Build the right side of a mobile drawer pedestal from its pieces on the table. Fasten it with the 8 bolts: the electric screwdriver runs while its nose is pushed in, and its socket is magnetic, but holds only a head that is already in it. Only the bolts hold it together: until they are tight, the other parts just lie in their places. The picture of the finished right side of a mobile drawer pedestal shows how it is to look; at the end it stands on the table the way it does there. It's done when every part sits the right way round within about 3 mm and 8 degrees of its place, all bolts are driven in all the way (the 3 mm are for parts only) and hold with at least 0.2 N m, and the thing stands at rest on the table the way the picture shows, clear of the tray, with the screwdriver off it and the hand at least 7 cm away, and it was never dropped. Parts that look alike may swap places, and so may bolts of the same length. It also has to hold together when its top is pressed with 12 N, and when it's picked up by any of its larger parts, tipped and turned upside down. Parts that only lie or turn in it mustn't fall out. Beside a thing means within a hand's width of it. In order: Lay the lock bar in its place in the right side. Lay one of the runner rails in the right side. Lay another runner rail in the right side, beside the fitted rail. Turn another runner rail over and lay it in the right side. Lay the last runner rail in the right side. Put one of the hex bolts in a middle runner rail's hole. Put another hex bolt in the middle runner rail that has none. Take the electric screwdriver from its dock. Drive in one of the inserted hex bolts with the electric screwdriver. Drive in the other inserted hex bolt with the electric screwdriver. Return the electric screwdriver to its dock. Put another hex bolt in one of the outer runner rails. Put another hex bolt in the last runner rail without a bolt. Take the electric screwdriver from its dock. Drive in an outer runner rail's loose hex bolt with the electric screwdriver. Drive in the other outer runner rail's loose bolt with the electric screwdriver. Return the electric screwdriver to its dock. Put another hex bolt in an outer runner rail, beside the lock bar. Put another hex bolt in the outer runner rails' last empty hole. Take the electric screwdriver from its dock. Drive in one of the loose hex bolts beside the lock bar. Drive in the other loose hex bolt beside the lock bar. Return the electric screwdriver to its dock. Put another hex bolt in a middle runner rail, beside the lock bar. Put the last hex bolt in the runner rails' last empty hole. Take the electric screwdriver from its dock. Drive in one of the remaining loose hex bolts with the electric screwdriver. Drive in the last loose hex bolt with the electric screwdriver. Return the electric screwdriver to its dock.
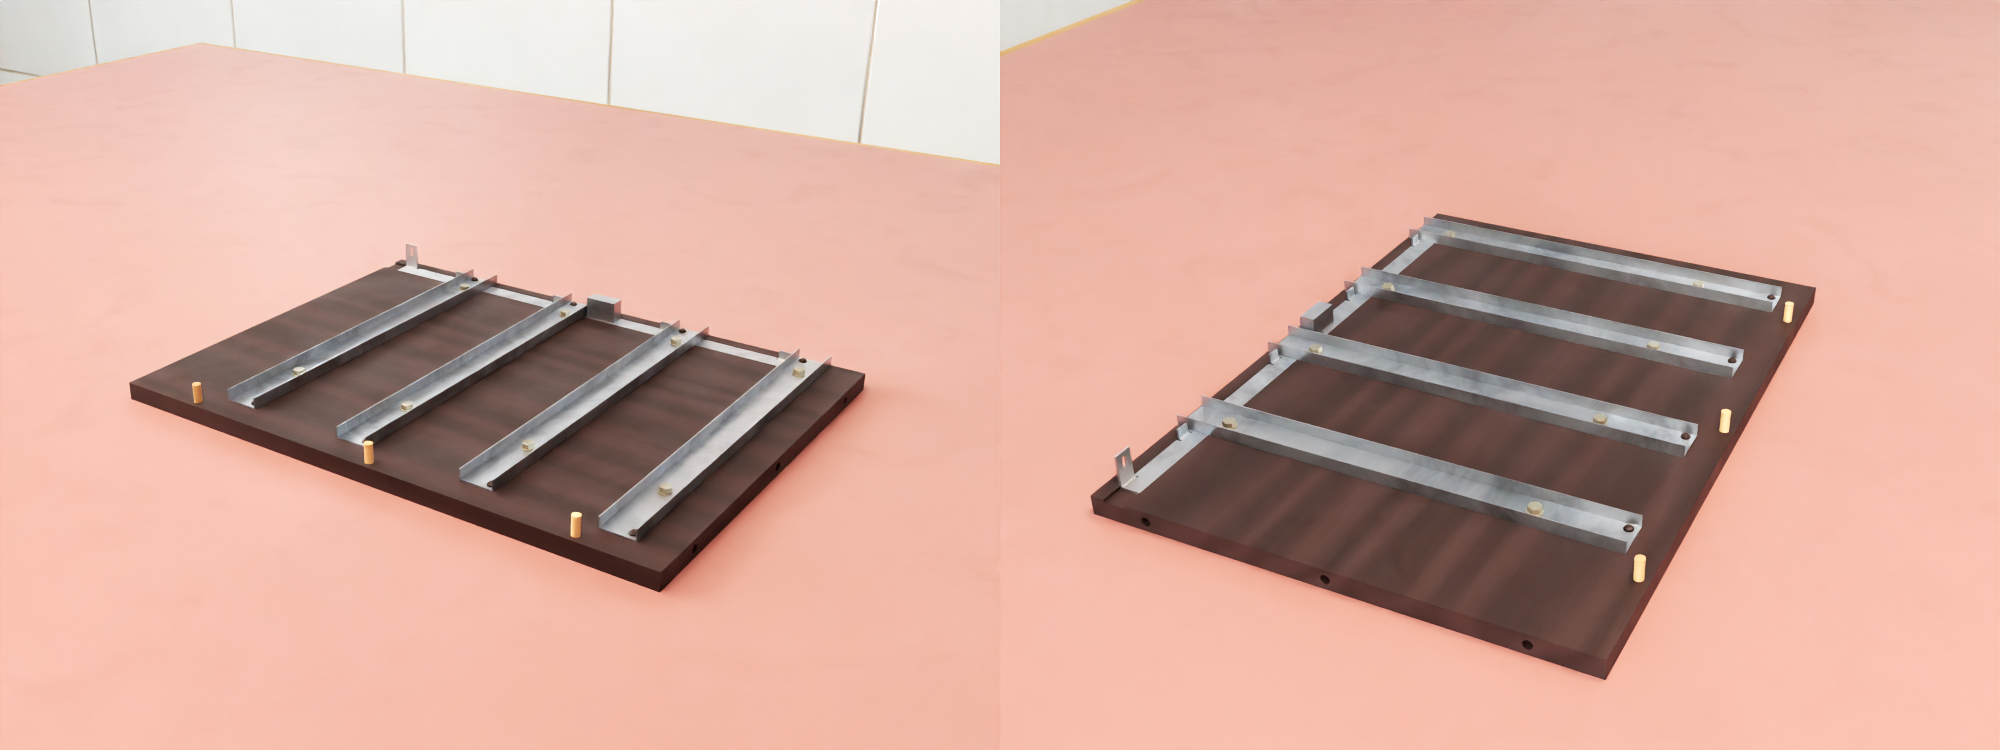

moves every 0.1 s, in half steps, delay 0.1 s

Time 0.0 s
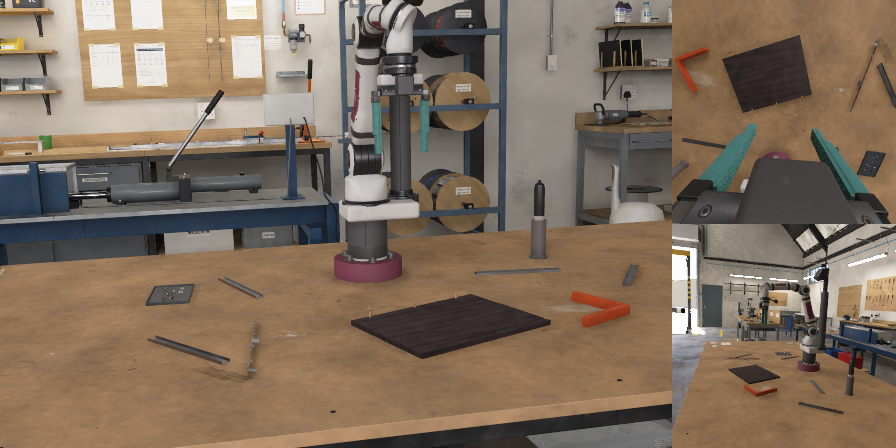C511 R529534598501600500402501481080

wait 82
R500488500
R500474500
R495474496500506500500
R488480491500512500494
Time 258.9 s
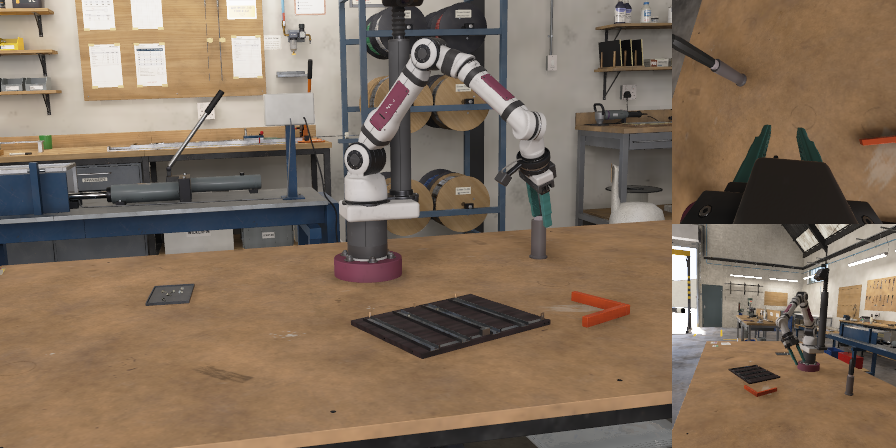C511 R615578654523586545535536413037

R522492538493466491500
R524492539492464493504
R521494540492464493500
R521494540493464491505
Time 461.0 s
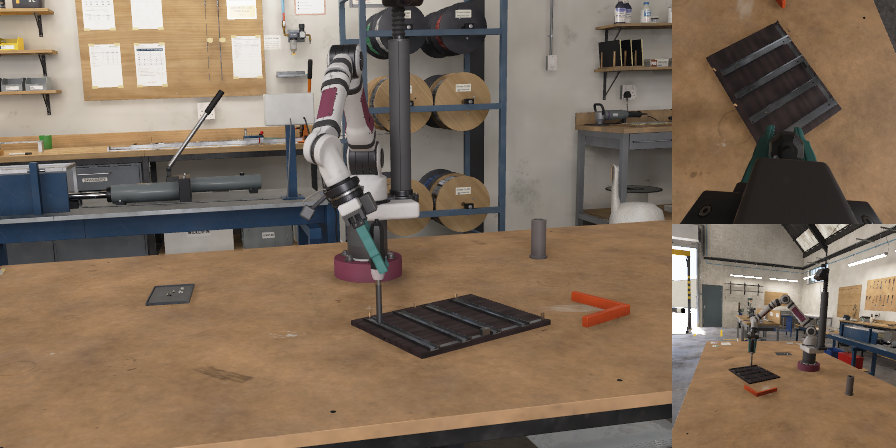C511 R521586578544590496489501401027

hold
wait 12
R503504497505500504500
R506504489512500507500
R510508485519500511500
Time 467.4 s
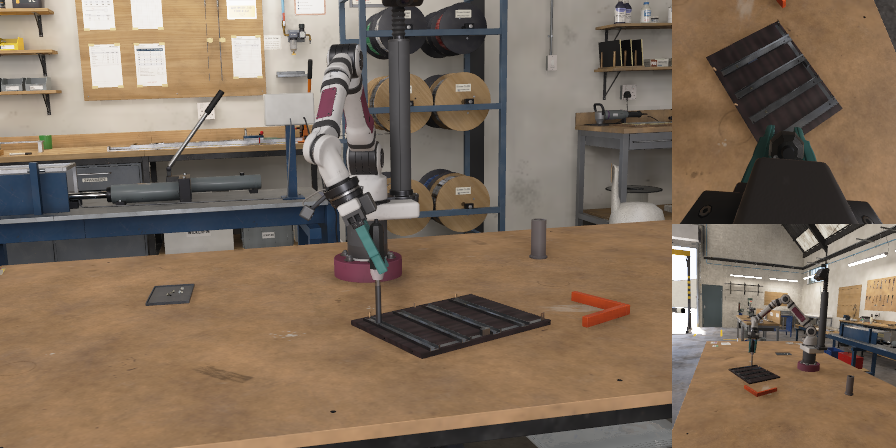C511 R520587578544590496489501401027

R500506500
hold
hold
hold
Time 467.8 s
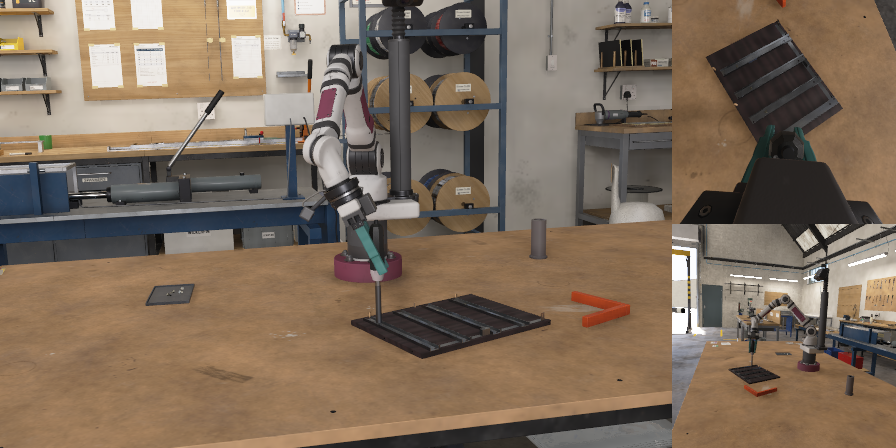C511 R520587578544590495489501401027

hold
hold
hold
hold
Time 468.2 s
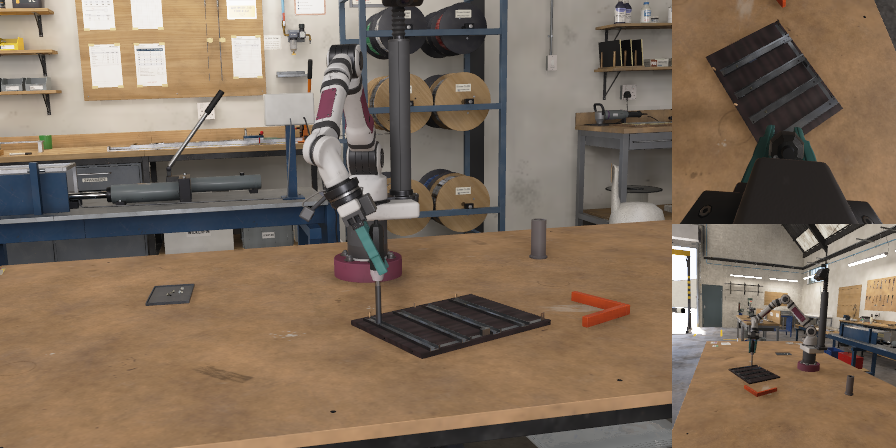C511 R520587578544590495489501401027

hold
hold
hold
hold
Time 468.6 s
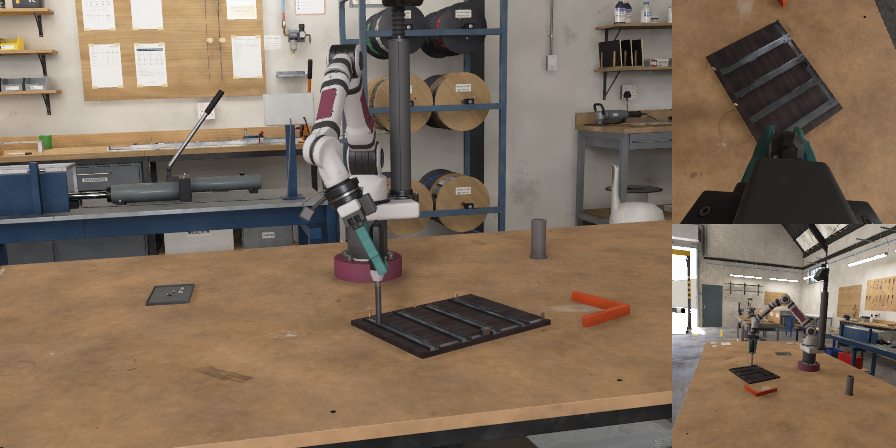C511 R520587578544590496489501401027

hold
hold
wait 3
R501506498
hold
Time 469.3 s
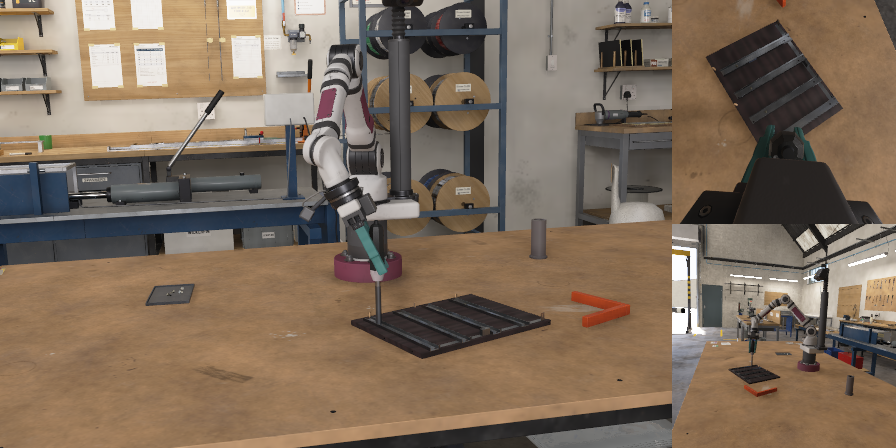C511 R520587578544590496489501401027

hold
R500506500
hold
R500506500
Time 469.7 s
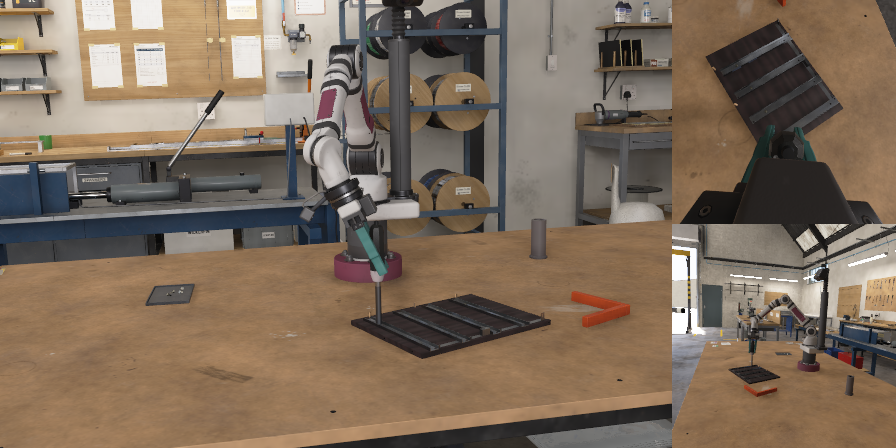C511 R520587578544590496489501401027

hold
hold
R500508500
hold
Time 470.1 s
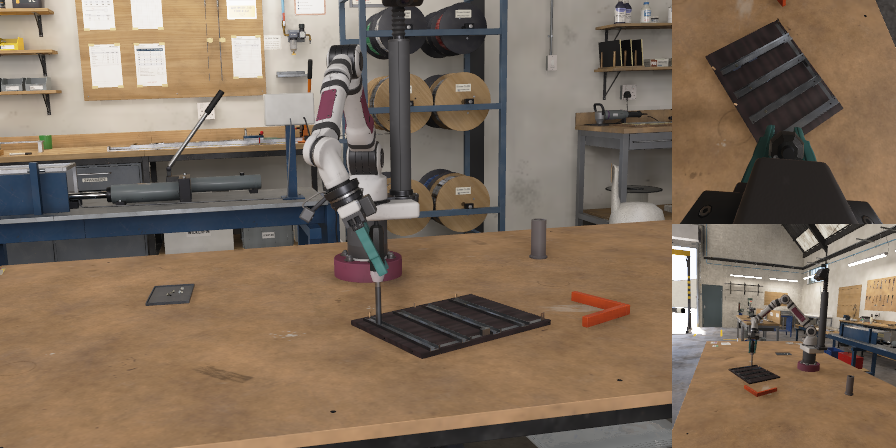C511 R520587578544590496489501401027

hold
hold
R501508498
hold
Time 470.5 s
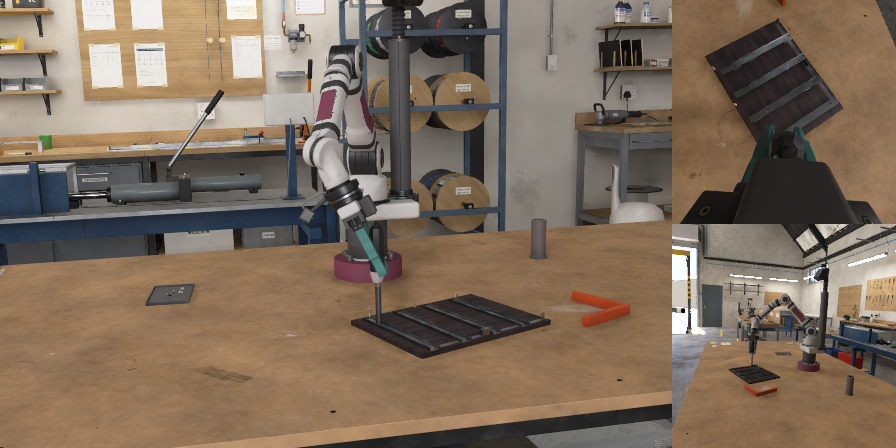C511 R520588578544590496488501401027

hold
R500506500
hold
hold
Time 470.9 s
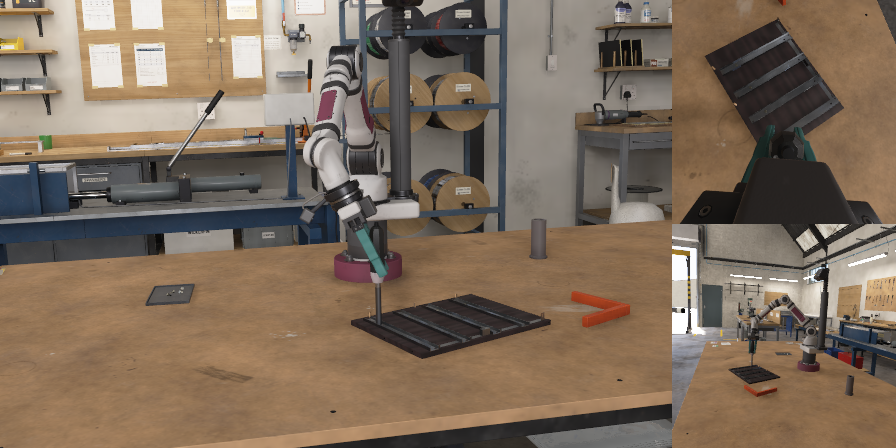C511 R520588578544590496489501401027

hold
hold
hold
hold
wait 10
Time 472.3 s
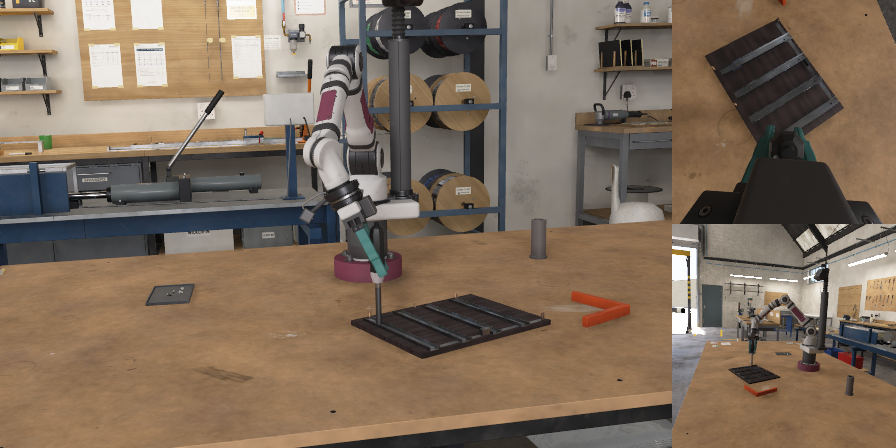C511 R520588578544590496489501401027

hold
R500504500500498500500
R500500500500496500500
R500498500500494500500
R502498501
R502498501
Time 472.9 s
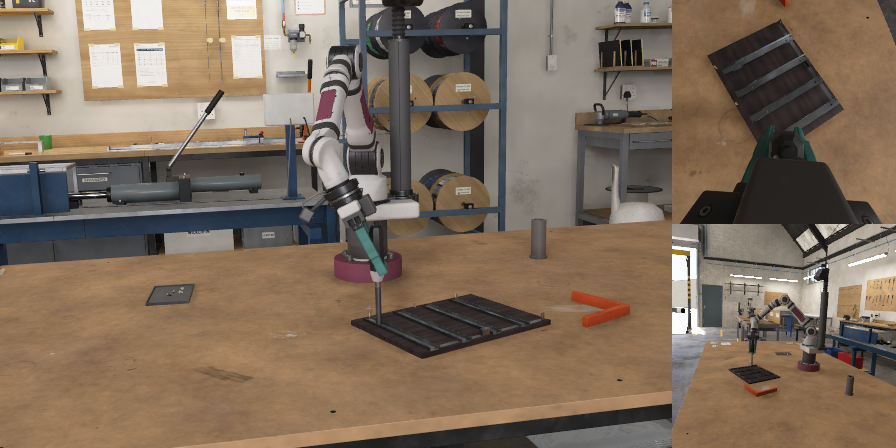C511 R520587579544590497492501400027

hold
R500496500
hold
hold
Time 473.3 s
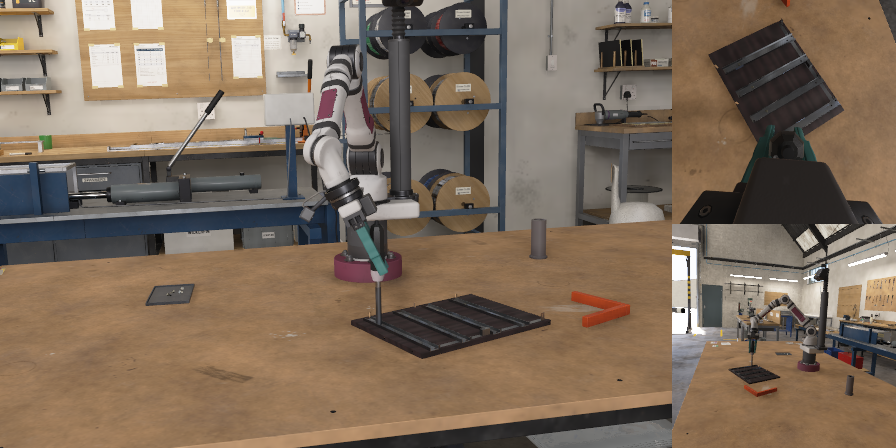C511 R521587579544590497492501400027

R501494498500500500500
hold
R500494500
hold
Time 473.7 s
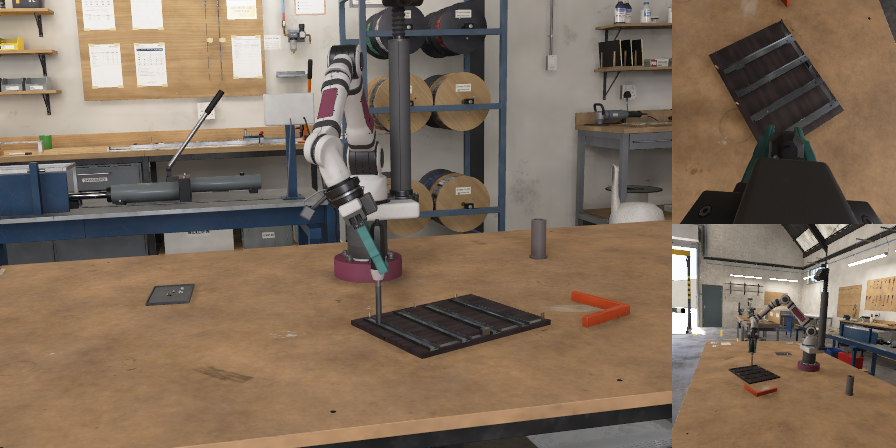C511 R521587578543590497492501400027

R500496500
R500494500
hold
hold
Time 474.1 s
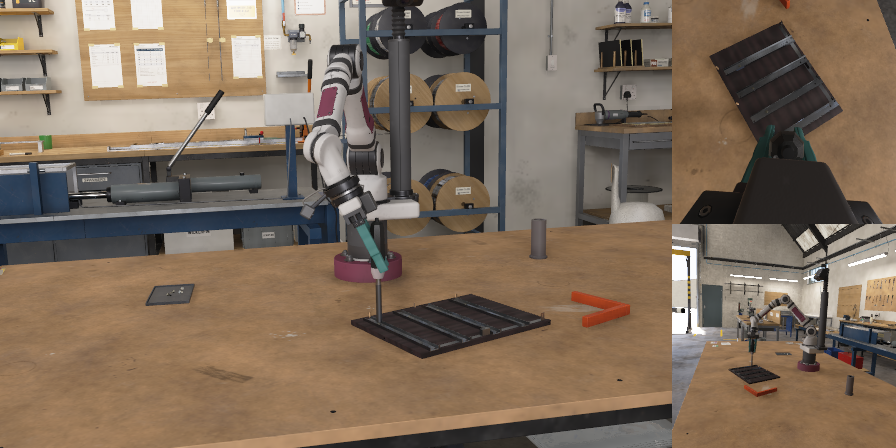C511 R521586579544590497492501400027

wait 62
R500498500
R502484501
R507470503500498500500
R531466507499492502500
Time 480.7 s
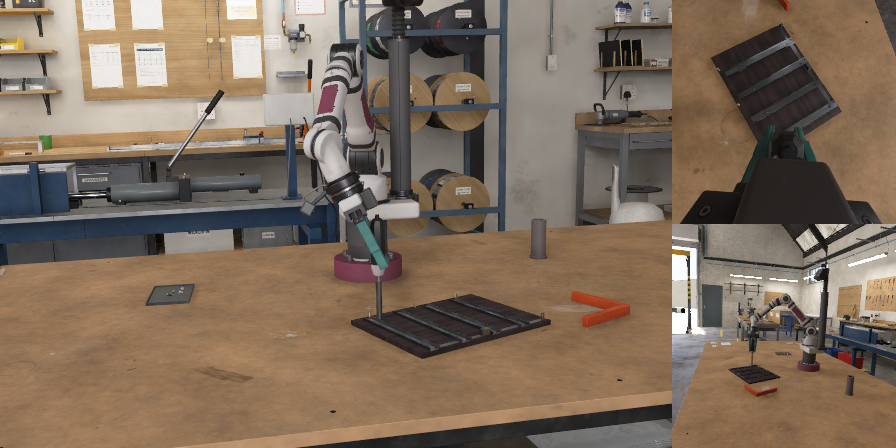C511 R521583579543590497492501400027

R560470516499486504500
R578474525498482506500
R583476529498478506500
R584478533499478504500
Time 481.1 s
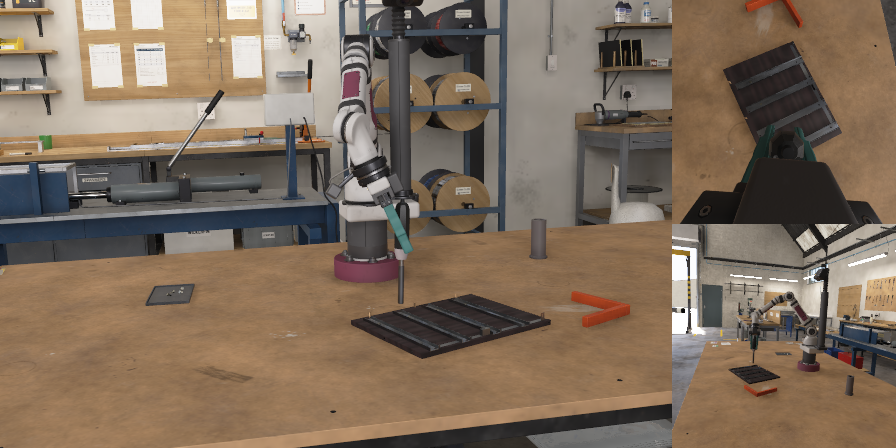C511 R535577583540592500503499400027

R585478536499478502500
R582480537499478502500
R579480540499478504500
R578482544501478503500
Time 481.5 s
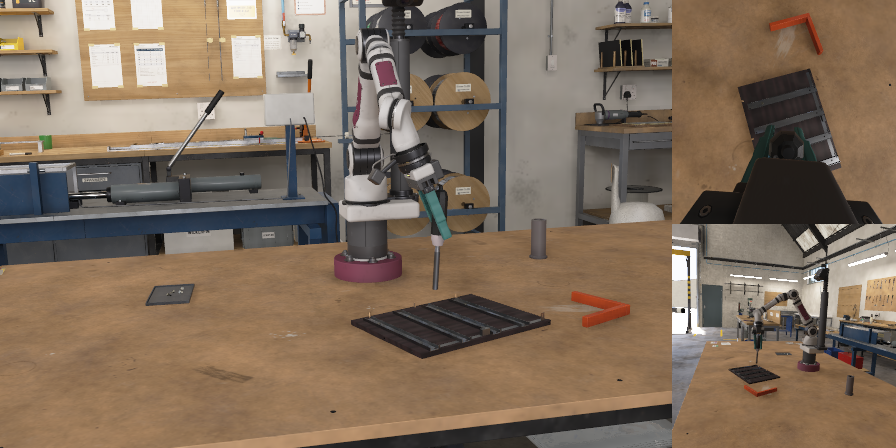C511 R553573591536593505520498402027

R577482546501478503500
R574482547499478502500
R572482548499478502500
R570482552502478501500
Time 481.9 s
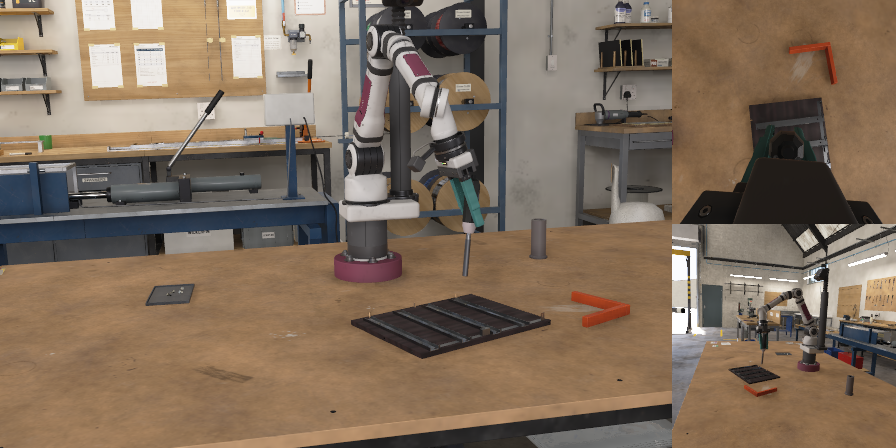C511 R569570602532594510535498407027

R568484553502478501500
R567486555502478501500
R565486556502478501500
R563484560502478501500
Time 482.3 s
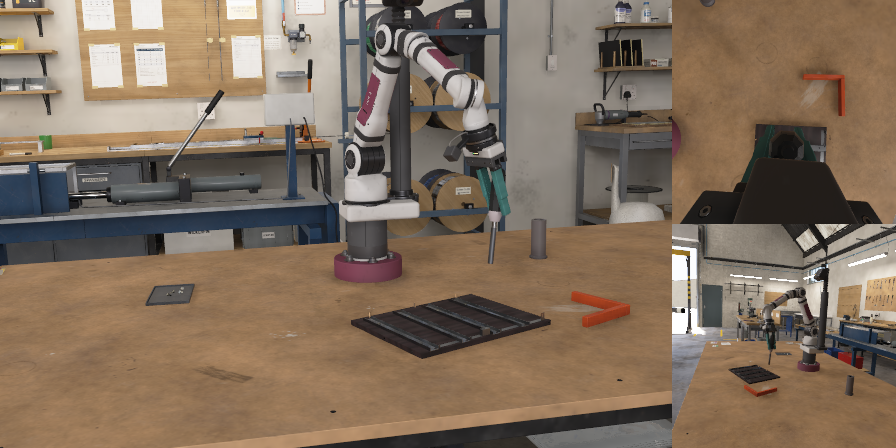C511 R584566614527595515551499414027

R562486563502478501500
R559486565502478501500
R559486567503478499500
R556488568503478499500
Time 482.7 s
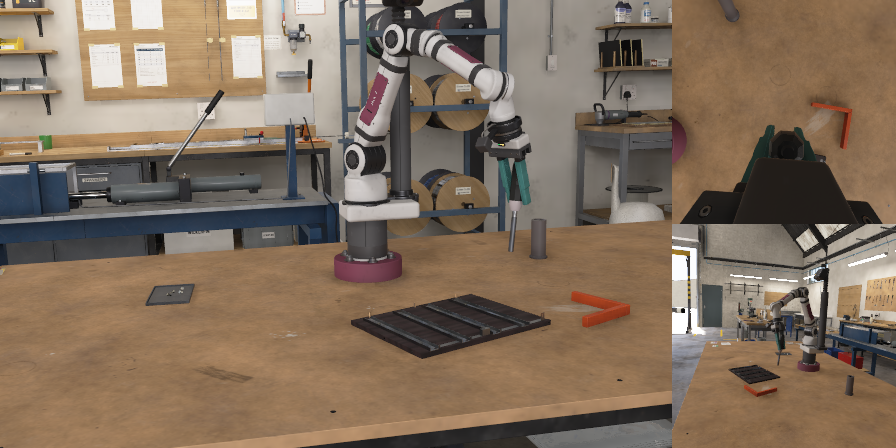C511 R598563631522595521566501425027

R553490569503478499500
R552490573503478499500
R551490576504478500500
R548490578504478500500
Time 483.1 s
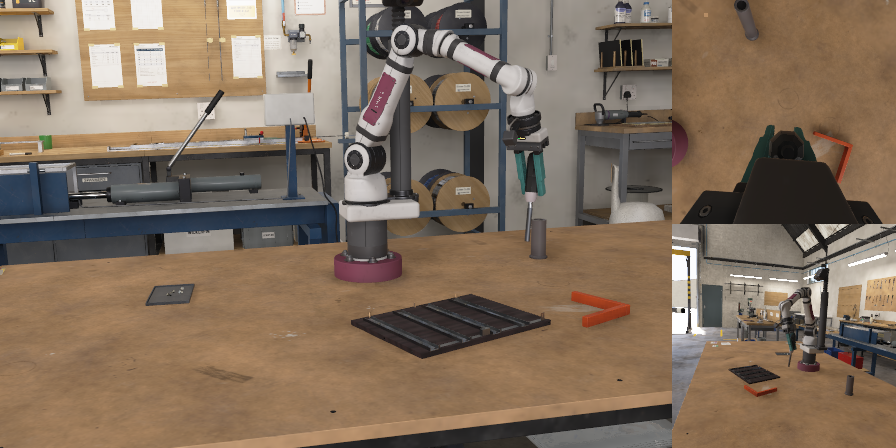C511 R608561645519595525576502435027

R545490579505478498500
R544490582505478498500
R541492584505478498500
R538494587505478498500
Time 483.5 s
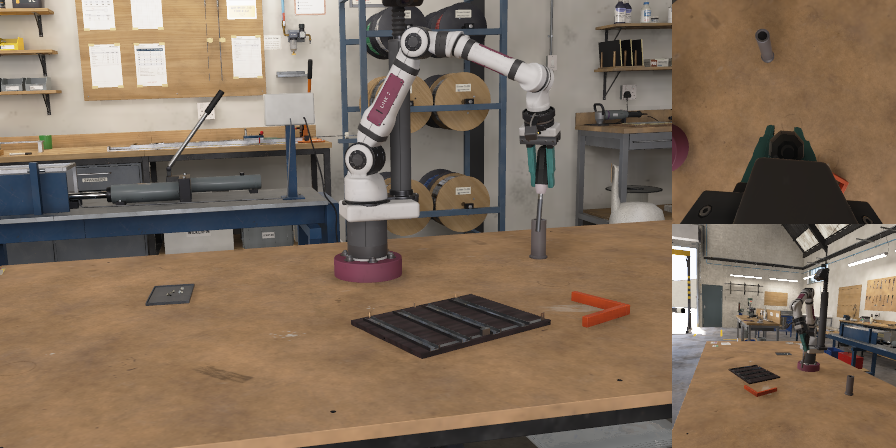C511 R617560663514594530586503449027

R535494590505478498500
R534494592505478498500
R532494593506480496500
R527496595506480496500
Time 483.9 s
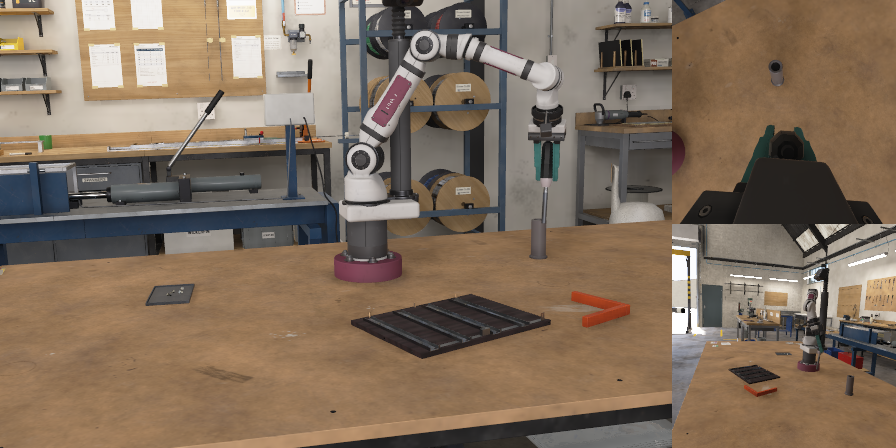C511 R624559683510594534593504464027

R523494598508478496500
R520496601508478496500
R519498605508478496500
R515498604506480496500
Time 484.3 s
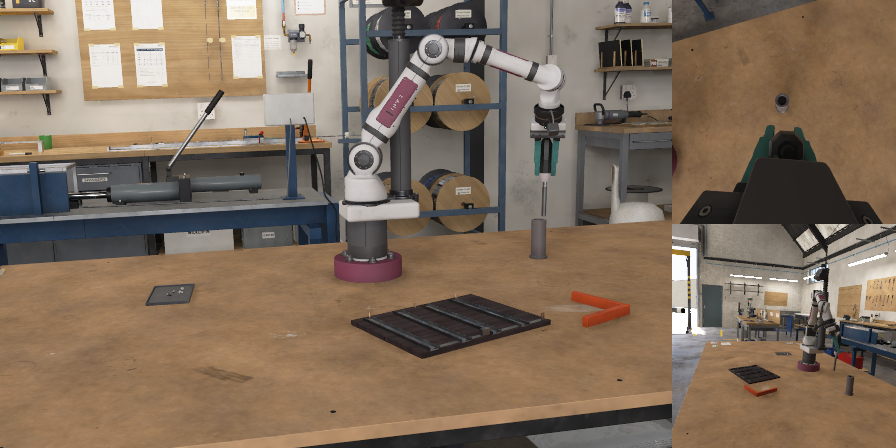C511 R629558705506592539598503479027

R509500602506480496500
R504506574506486496500
R502514539505492498500
R501512515
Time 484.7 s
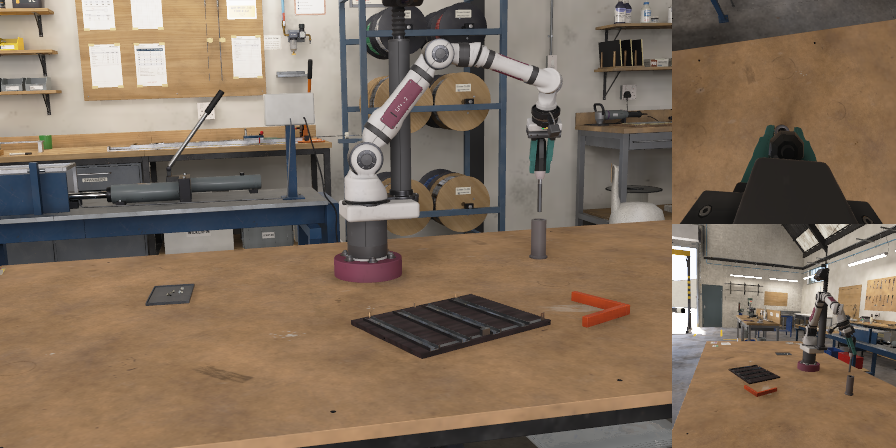C511 R630559723503591542600501492027

hold
hold
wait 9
R500500500
R500506500
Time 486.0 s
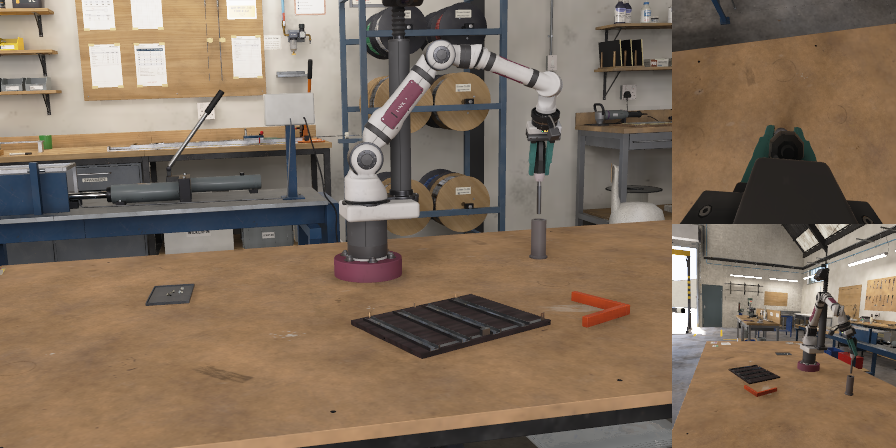C511 R630560724503590543600501492027

R500516500
R501528498
R501538498
R500546500
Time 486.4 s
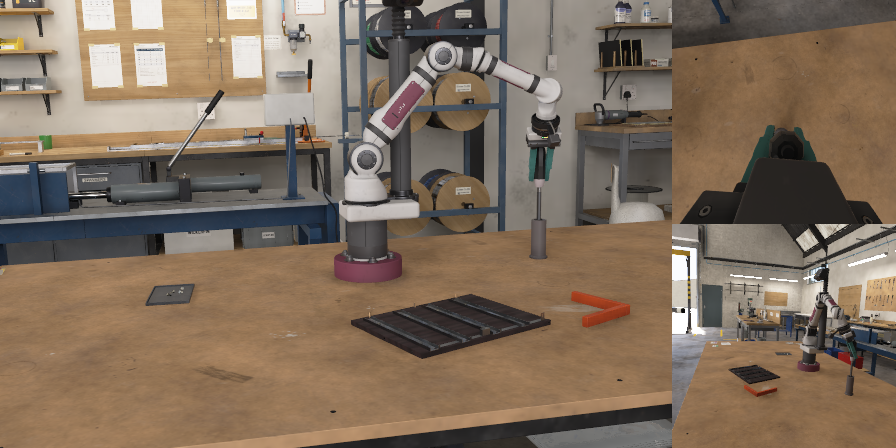C511 R630565724503590543600501492027

R500552500
R500558500
R501560498
R500552500
